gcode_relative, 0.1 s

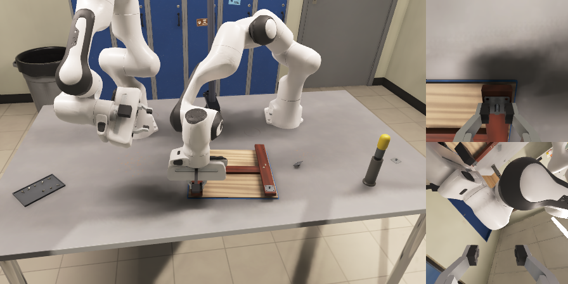R 472 -292 1050, 20 97 -11, -79 22 57, 49. L 531 -138 808, 0 1 -100, -15 -99 -1, 20. Camera 1417 -241 1576, -82 14 -55, 16 99 2

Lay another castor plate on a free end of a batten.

T2 G91 G1 X0.1 Y0.0 Z3.0
